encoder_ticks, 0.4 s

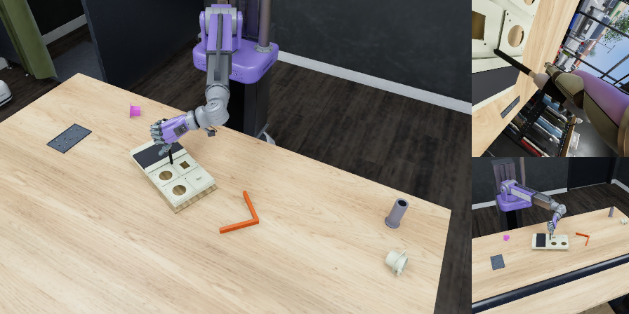R joints -29 90 172 -71 -85 1, 713 123 184, -9 -95 -29, 99 -5 -16, 0, tips 65 96 79, 21 43 86, 5 35 81, -11 34 77, -28 38 73. Torso joints 530. Base. Camera 1426 809 1021, -62 -33 -71, -48 88 1
1722,3077,172,1244,1077,2061,0,65,96,79,21,43,86,5,35,81,-11,34,77,-28,38,73,530,0,0,2048

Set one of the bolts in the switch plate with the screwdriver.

1723,3076,171,1246,1080,2063,0,64,96,79,21,42,82,5,34,75,-11,33,73,-28,39,72,530,0,0,2048
